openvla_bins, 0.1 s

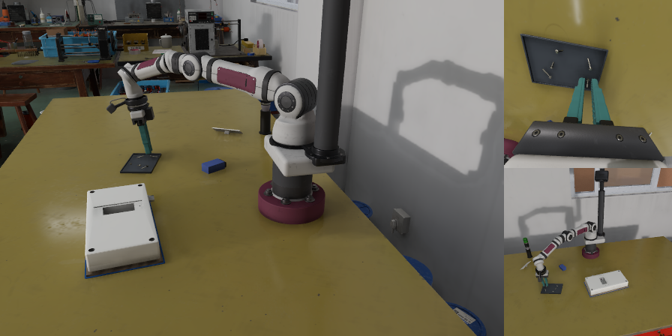R -338 -63 1390, 13 90 41, -6 -41 91, 12. Camera 1303, 0 -91 -41

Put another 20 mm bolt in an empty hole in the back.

128 129 129 128 128 128 38
